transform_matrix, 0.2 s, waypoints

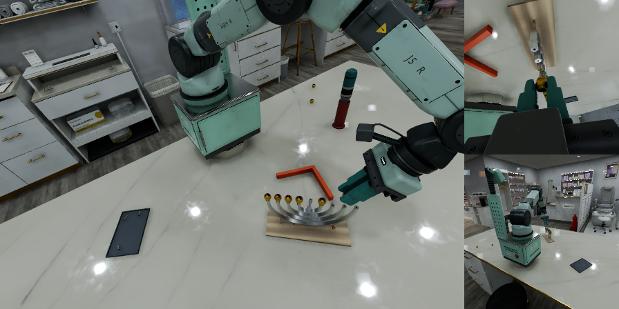R 508 50 925, -36 -38 -85, 73 -69 0, 17. Camera 637 -253 1330, -67 29 -68, 51 84 -15
matrix: 0.586 0.726 -0.360 0.508 0.621 -0.688 -0.376 0.050 -0.521 -0.003 -0.854 0.925; gripper: 0.017

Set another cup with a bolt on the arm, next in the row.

matrix: 0.586 0.726 -0.361 0.507 0.621 -0.688 -0.376 0.048 -0.521 -0.003 -0.853 0.924; gripper: 0.014
